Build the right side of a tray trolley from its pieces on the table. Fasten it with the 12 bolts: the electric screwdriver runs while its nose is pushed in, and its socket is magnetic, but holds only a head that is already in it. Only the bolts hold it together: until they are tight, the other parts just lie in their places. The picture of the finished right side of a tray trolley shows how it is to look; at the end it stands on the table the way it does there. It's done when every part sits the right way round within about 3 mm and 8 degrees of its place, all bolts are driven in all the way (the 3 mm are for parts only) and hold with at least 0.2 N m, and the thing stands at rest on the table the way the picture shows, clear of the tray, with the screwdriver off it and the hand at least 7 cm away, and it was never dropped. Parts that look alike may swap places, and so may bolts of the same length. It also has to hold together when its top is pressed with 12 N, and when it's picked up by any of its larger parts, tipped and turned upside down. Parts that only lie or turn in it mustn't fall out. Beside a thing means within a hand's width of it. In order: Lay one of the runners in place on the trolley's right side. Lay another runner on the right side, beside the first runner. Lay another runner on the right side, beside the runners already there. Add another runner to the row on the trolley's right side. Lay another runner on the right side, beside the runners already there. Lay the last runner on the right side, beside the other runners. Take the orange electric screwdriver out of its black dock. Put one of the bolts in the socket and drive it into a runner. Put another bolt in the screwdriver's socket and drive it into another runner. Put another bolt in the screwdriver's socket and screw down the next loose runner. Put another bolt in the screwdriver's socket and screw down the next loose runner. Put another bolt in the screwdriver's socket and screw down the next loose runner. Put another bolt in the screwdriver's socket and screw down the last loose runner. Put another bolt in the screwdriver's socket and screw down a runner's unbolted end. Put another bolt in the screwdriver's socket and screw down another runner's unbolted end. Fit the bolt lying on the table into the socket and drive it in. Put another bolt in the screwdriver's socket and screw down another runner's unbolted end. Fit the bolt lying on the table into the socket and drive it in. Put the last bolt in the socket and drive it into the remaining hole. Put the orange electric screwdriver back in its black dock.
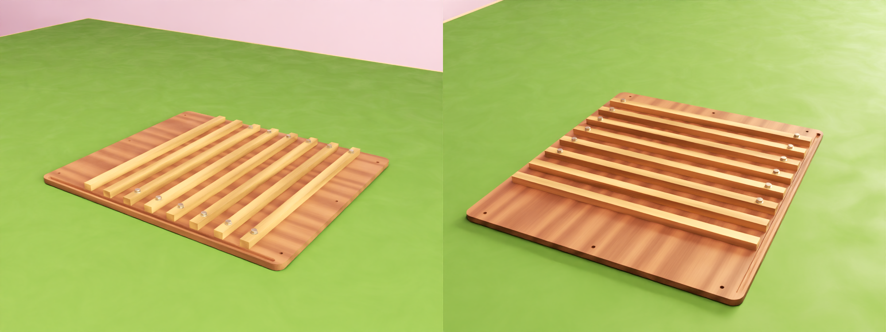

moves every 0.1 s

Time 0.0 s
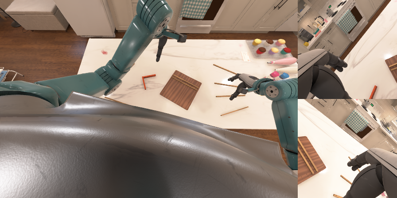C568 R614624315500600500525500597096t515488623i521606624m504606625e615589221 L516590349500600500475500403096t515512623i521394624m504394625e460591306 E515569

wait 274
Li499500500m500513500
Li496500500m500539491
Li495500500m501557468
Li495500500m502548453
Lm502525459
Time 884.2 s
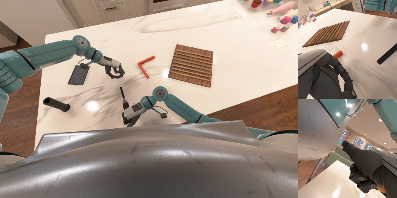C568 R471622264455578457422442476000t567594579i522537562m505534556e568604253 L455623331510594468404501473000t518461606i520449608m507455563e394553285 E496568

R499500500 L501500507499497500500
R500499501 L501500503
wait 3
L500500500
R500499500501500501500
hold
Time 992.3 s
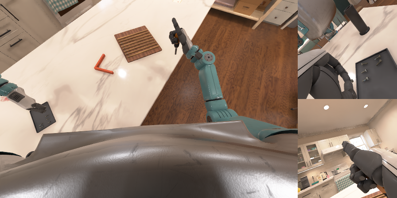C568 R515583362401514508501452588000t567594579i522538561m505535557e573601269 L361628287509599493413511547000t518460605i519448607m506455563e370550255 E496568

R473506459509489494500 L524499512498494502500
R473506456510488494500e503506482 L526499513498494501500
R473508455510487494500 L526498514498494501500
R474510454510487494500 L526498514499494502500
R474510454510487494500 L526499513499493502500
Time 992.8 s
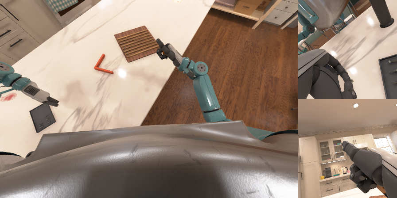C568 R502587339403523492479440577000t567594579i522538561m505535557e573604258 L374627294506599490408509538000t518460605i519448607m506455563e370548254 E496568

R475511454510486493500 L525499512498493501500e501497504
R476513455510486493500 L525499513498494501500
R477515456511486493500 L525499514498494501500
R478515456511486493500e503502492 L525499513498494501500
R479515456511485493500e509500497 L525498513498494501500
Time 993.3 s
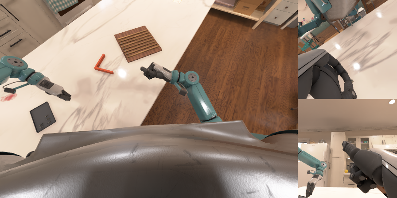C568 R489596312412539473453430553000t567594579i522538561m505535557e573606251 L389627302504599487404508525000t518460605i519448607m506455563e371548257 E496568

R480517456512485493500 L525498513498493501500
R480519456513484492500 L526498513498493501500
R480521456513483492500 L526499513498494501500
R481522457513483492500 L525499514498494501500i501505496
R481524459514482491500 L525499513498494501500
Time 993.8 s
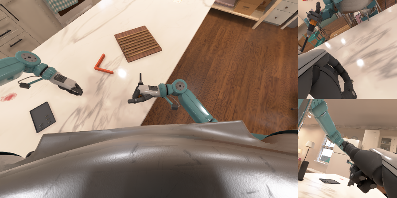C568 R480607289427556461434429523000t567594579i522538561m505535557e574606250 L401626308504599483401506514000t518460605i519448607m506455563e373549261 E496568

R482525460515481491500 L525499513498494501500e505499511
R483525462515481491500 L525499513498493501500
R485522467514483491500 L526499513497493501500
R488519473512486492500 L525499513497494501500
R491513482509490495500 L525498513498494500500
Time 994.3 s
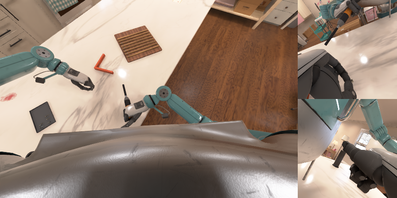C568 R472621269452577458422440480000t567594579i522538561m505535557e570606255 L416625316504598478400504501000t518460605i519448607m506455563e376550267 E496568

R495507489505493497500 L525498514498494500500
R498503495 L525499513498494501500
L525499513498493501500
R500499500501500500500 L526499513498493500500
R500499500 L526499513498494500500e511500514
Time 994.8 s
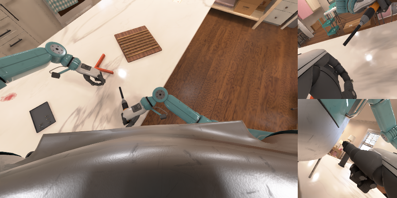C568 R471622267455579458422442475000t567594579i522538561m505535557e568606256 L428624322506597475401503490000t518460605i519448607m506455563e381552274 E496568

L525499513497494500500
L525499513497494501500
L526499514498494501500
L525498514498494500500
L525498513498493500500
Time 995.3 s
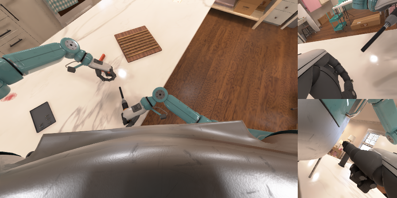C568 R471623267455579458422442475000t567594579i522538561m505535557e568606256 L443624330508595471403502477000t518460605i519448607m506455563e388553281 E496568

R500499500501500501500 L524499513498493500500
L522499511498495500500t500497499
R500500500501500500500 L518499509498496500500e511498510
L512499507499497500500
L507500504500498500500
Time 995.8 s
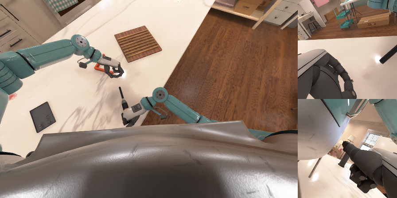C568 R471623267454579459423442475000t567594579i522538561m505535557e568606256 L453623335511594468405500470000t518460605i519448607m506455563e394554287 E496568

L503500501
L501500500
hold
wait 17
R501499501501500499500
R501500505502499497500
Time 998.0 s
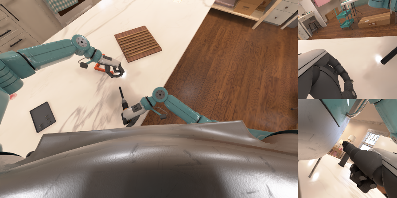C568 R471623267455579459422443474000t567594579i522538561m505535557e568606256 L454623336511594468405500469000t518460605i519448607m506455563e394554287 E496568

R502502510504499493500
R502503517506498487500
R502504523508497483500
R502504525508496483500
R501504524507497485500
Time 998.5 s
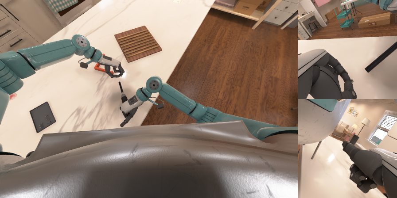C568 R473625278479592467412468465000t567594579i522538561m505535557e564602269 L454623336511594468405500469000t518460605i519448607m506455563e394554287 E496568

R499503520505498490500
R498502515503499495500
R498501510
R498500506
hold
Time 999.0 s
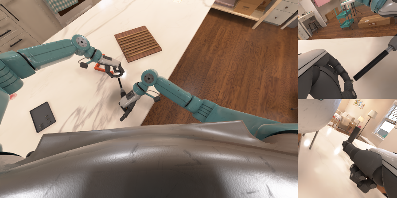C568 R472627284486594469411475463000t567594579i522538561m505535557e560599276 L454623336511594468405500469000t518460605i519448607m506455563e394554287 E496568

hold
hold
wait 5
Lt500498500
hold
hold
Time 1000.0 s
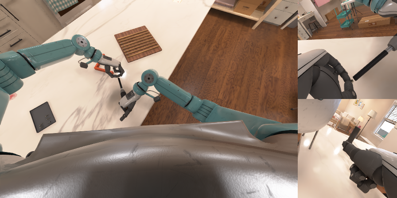C568 R472627284486594470411475463000t567594579i522538561m505535557e560599276 L453623336511594468405500469000t518461606i519448607m506455563e394554287 E496568

hold
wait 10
L501501500499499500500
L502503499498498500500
L502503498498498500500
L501500499
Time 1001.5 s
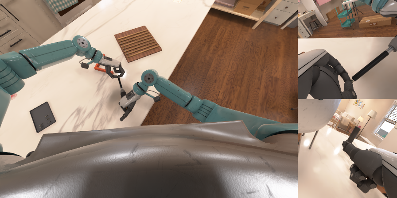C568 R472627284486594470411475463000t567594579i522538561m505535557e559599276 L454624335511594467406500467000t518461606i519448607m506455563e395554287 E496568

L501499499
L501499499
L500499499
L499498499
L499498499501500499500t501497499
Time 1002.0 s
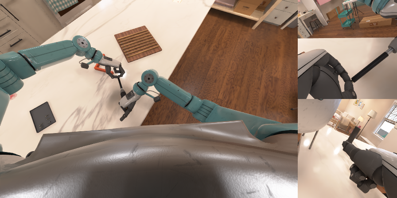C568 R472627284486594470411475463000t567594579i522538561m505535557e560599276 L454623335512594466406500467000t518461606i520449606m506455563e394554287 E496568

L499499500t500495497i500503500
L499501500501499498500
L500500500500500500500t500495497
Lt501495497i501504498
hold
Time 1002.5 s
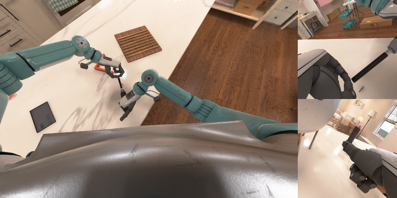C568 R472627284486594470411475463000t567594579i522538561m505535557e560599276 L454623335512594468406501467000t518460606i519450607m506455563e394554287 E496568

hold
hold
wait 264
R503499500 L500500497501499501500t500495498i500503499
R507497499 L499501492502498501500i500504498
R515495497 L498502486505496502500i500503499m500500501
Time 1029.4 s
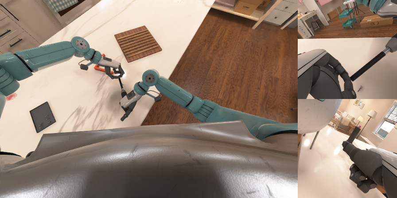C568 R474626284486594470411475463000t567594579i522538561m505535557e561599276 L454623333512594469406501465000t518460606i519450607m506455563e392553285 E496568

R524493495 L498503480508492504500t500499499i500499500m500501505
R535491495 L499503482511489506500t500503500i499494501m500501510
R543489495 L500505490513487507500t500505500i499492501m500500507
R547487497 L502505502513487507500m500500504
R548488499 L504504514511488506500t500504500i500496500m500500502
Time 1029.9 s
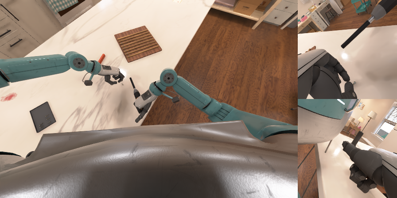C568 R493621282486594470411475463000t567594579i522538561m505535557e578598272 L453626329505599490415499447000t518463606i518443608m506456571e382547278 E496568

R547489503 L505502519509491505500i500498500m500500503e507494510
R546490507 L504502517506494504500
R545490512 L502501511503496502500
R543491518
R541492524
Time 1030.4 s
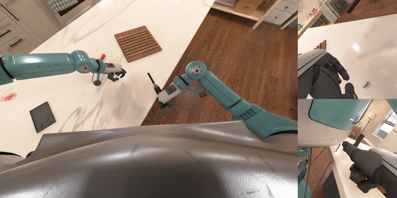C568 R515616286486594470411475463000t567594579i522538561m505535557e597591269 L455627336500600500421500439002t518465606i519441608m506456574e385546281 E496568

R538494528
R534495529
R528495527
R520496521
R513498514
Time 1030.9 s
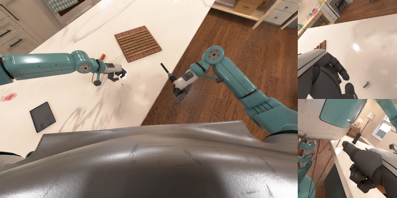C568 R534613301486594469411474463000t567594579i522538561m505535557e603585273 L455627336500600500421500439002t518465606i519441608m506456574e385546281 E496568

R507499508
R503499503
hold
hold
hold
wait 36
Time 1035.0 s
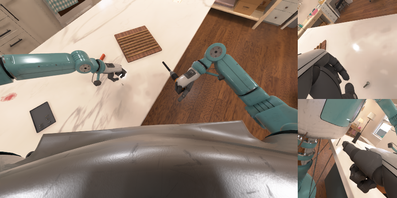C568 R536613303486594470411475463000t567594579i522538561m505535557e603584274 L455627336500600500421500439002t518465606i519441608m506456574e385546281 E496568

L501504498501501499500
L502509495502501498500
L504514492502501497500t500497499i500503498m500500499
L505517490503502497500t500495498i500505497m500500497
L504517493503501497500
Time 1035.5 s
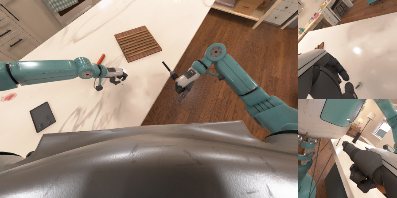C568 R536613303486594470411475463000t567594579i522538561m505535557e603584274 L456631333503600503420504440000t518464606i518442607m506456573e385551279 E496568

L502514496m500500497
L501511499t500503502i500497502m500500502
L500508500i499497502
L500506500t500503502m500501503
L500504499m500500502
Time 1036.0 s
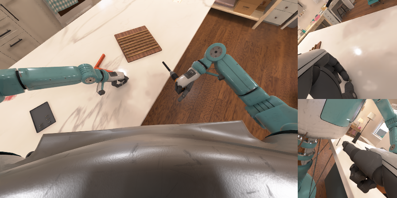C568 R536613303486594470411475463000t567594579i522538561m505535557e603584274 L457637332505600505420507441000t518464606i519442607m507456573e386554279 E496568

hold
Lt500501501
L500502500
hold
Lt500501502
hold
hold
Lt500502502
hold
hold
hold
hold
hold
Lt500502502
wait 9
Lt499502502
hold
Lt499502503
hold
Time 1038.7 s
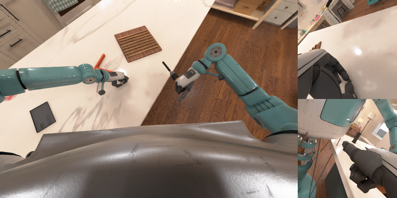C568 R536613303486594470411475463000t567594579i522538561m505535557e603584274 L457637332505600505420507441000t517464607i518442607m507456574e386554279 E496568

hold
hold
Lt500502502
hold
hold
Lt500502501
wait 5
Lt500497500i501504500
Lt500496500
Li501504500
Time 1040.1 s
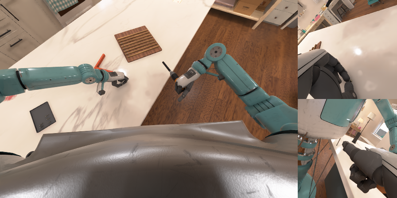C568 R536613303486594470411475463000t567594579i522538561m505535557e603584274 L457638332505600505420507441000t518462606i519445608m507456574e386554279 E496568

Li500504500
Li500504500
Lt500501500i500501500
Lt500499498i500501498m500500498
Lm500500497
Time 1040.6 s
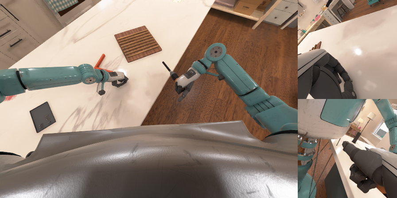C568 R536613303486594470411475463000t567594579i522538561m505535557e603584274 L457638332505600505420507441000t518461605i519447607m507456573e386554279 E496568

Lt500497499i500503499
Lm500500497
Lm500500497
Lm500500497
Lm500500497
hold
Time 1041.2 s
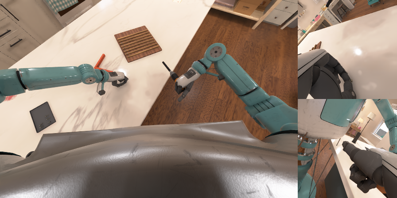C568 R536613303486594470411475463000t567594579i522538561m505535557e603584274 L457638332506600505420507441000t517461605i519447607m507456568e386554279 E496568

L500501499
L499500499
L499496499
L500491499
L500486500t501497499i501503498
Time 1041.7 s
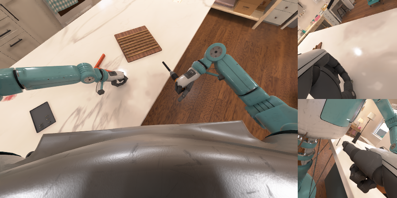C568 R536613303486594470411475463000t567594579i522538561m505535557e603584274 L457635332505600505420507441000t517460605i519448608m507456567e385553278 E496568

L499483500t501496499i501504498m500500499
L500483500t501496498m500499498e497487501
L500487500t501495498i501505497m500500497
L500493501m500500497
Lm500499498
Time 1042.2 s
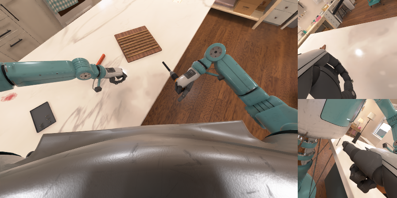C568 R536613303486594470411475463000t567594579i522538561m505535557e603584274 L457629332505600505420507441000t518460606i520448608m507456564e383549278 E496568

L500499500
Lm500499499
hold
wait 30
Li501506497
hold
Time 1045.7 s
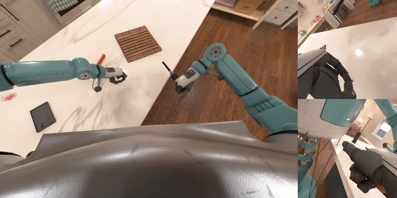C568 R536613303486594470411475463000t567594579i522538561m505535557e603584274 L457629332505600505420507441000t518460606i520448608m507455563e383549278 E496568

hold
hold
hold
hold
hold
R497500499
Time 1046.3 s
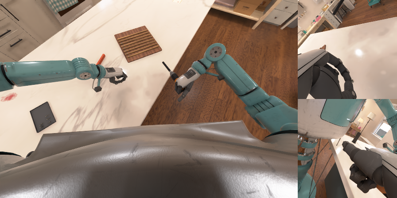C568 R536613303486594470411475463000t567594579i522538561m505535557e603584274 L457629332505600505420507441000t518460606i521448608m507455563e383549278 E496568

R493500496500499502500 L500499501499500499500
R486499491499497503500 L499498502497500498500
R479499486498496505500 L498498502495500498500
R470501482497495507500 L497497503493500497500
R464502479496494508500 L496495505492500496500t501495497
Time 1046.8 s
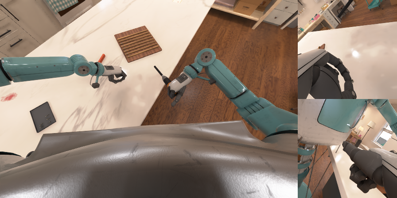C568 R524614296481591464416466458000t566594579i522538561m505535557e598588274 L456628333509599496420505440000t518460606i521448608m507455563e384546280 E496568

R460504476496493508500 L495494506492499496500
R459507475495493509500 L495495505491499496500
R459510476495494509500 L496495505491499495500
R459512477496494509500 L496495505491500495500
R463512479497494508500 L496496504492500496500
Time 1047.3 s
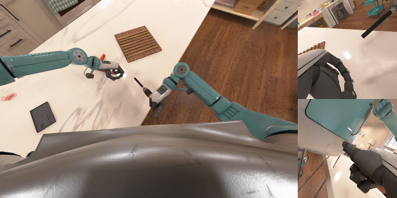C568 R504618284473584454427451453000t566594579i522538561m505535557e583597272 L454625335517597482421502439000t518460606i521448608m507455563e385549280 E496568

R468512481497495507500 L497496503493500497500
R476510486498496506500 L498497503495499498500
R485506491499497504500 L499498502497499498500
R492503495 L499499500
R497501499500500501500
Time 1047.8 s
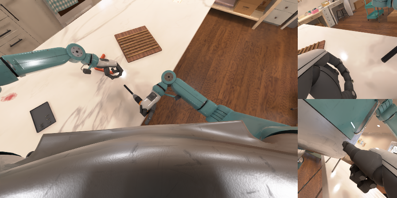C568 R493623276470580448435443451000t566594579i522538561m505535557e574600271 L453623336521594474422501438000t518460606i521448608m507455563e386550281 E496568

Li500505496
hold
Lt502495497
hold
hold
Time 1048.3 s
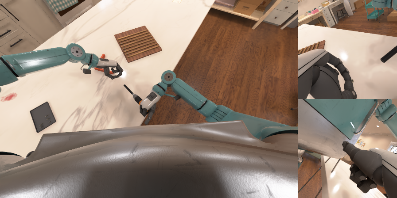C568 R493623277469579447435442451000t566594579i522538561m505535557e574600271 L453623336521594474422501438000t519460606i521448608m507455563e386550281 E496568

hold
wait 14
R497501502
R494503504502501501500
R488505509502503501500
R483507514503504502500
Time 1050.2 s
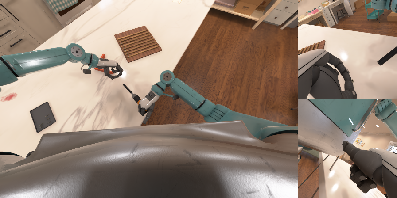C568 R491624278468580449435442451000t566594579i522538561m505535557e571600271 L453623336521594474422501438000t519460606i521448608m507455563e386550281 E496568

R480508517503504502500
R480508516503503502500
R484506514502502501500
R489503512
R493501508
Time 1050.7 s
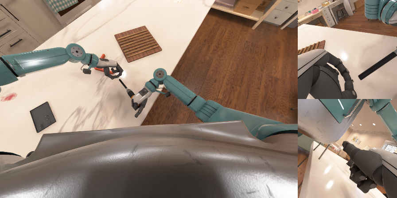C568 R480628287464580452434442453000t566594579i522538561m505535557e562599276 L453623336521594474422501438000t519460606i521448608m507455563e386550281 E496568

R496500505501501500500
hold
hold
hold
R500500501 Lt501495498
hold
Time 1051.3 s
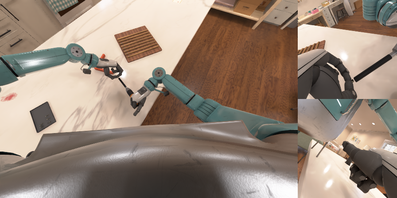C568 R479628288463580453433442454000t566594579i522538561m505535557e561598276 L453623336521594474422501438000t519460606i521448608m507455563e386550281 E496568

R500499500501500501500
hold
hold
hold
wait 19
L502501500499501504500
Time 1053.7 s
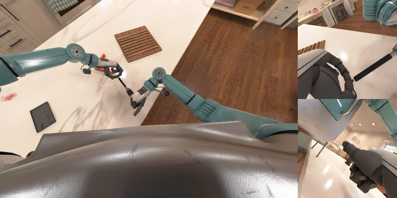C568 R479628288463580453433442453000t566594579i522538561m505535557e561599276 L453623336521594474422501438000t519460606i521448608m507455563e386550281 E496568

L503503501497503508500
L503502500497502507500
hold
L501499498500500501500
hold
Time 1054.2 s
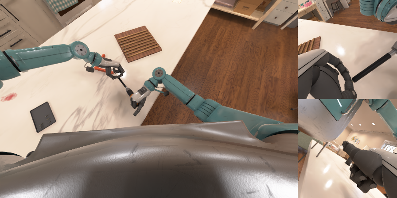C568 R479628288463580453433442453000t566594579i522538561m505535557e561599276 L454624335512595471420492440000t519460606i521448608m507455563e389548284 E496568

hold
L500499499
L499498499
L499498499501500499500
L500500499502500498500
